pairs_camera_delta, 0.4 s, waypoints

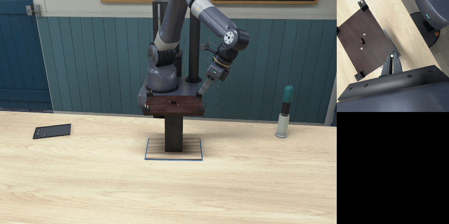R 128 -80 1163, -44 74 51, 34 -39 86, 6. Base. Camera 649, -1 -90 -43

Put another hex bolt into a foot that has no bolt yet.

position x=+0 y=+0 z=+0 grip=+15 | base forward=+0 left=+0 turn_left=+0.0
